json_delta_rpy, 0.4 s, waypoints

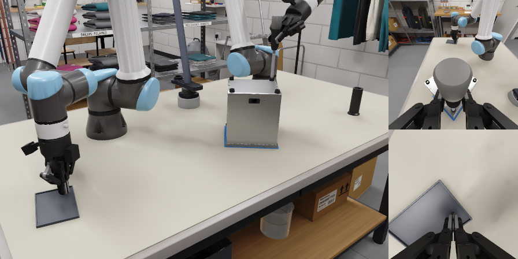R 384 -680 29, -1 1 -100, -63 78 1, 2. L 403 85 345, 0 -82 -57, -100 0 0, 29. Camera 1220 -866 521, -74 54 -39, 59 81 0

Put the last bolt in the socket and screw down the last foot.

{"right": {"position": {"x": -0.1, "y": 0.0, "z": 0.0}, "grip": 0.00}, "left": {"position": {"x": 0.6, "y": 0.8, "z": -2.7}, "rotation": {"roll": -0.1, "pitch": 0.1, "yaw": 0.0}, "grip": 0.22}}
